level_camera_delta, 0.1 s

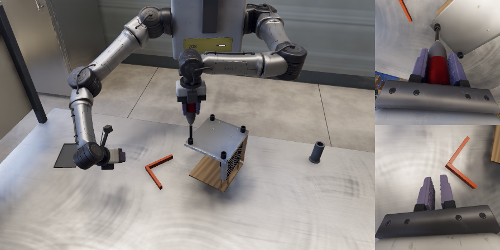R -266 828 803, 39 68 62, 92 -33 -22, 14. L 8 613 822, 0 100 -1, 100 0 10, 34. Base. Camera 960, 0 64 77, 100 1 0

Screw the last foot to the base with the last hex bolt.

R469510513489484502500 L500499501500500500466
